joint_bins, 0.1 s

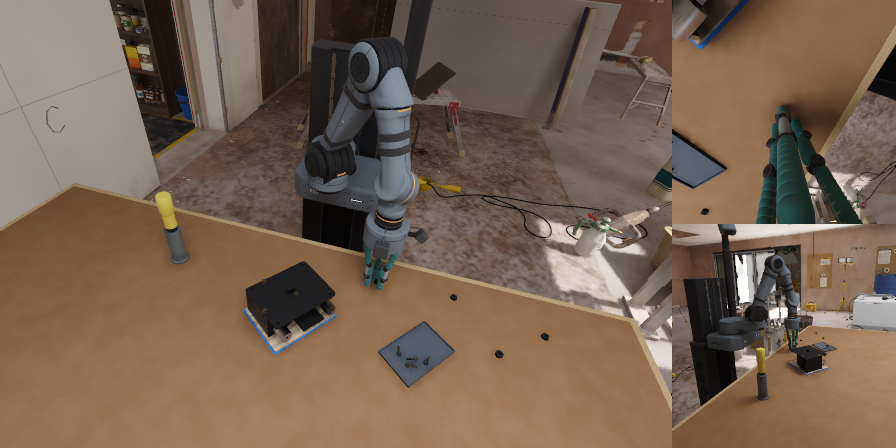R joints -11 -42 18 144 -8 21 80, 354 209 14, 1 -1 -100, -50 -87 0, 22. Torso joints 641. Base. Camera 999 224 704, -76 -16 -63, -26 96 8

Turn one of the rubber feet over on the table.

139 112 130 123 128 131 132 60 128 128 128 128
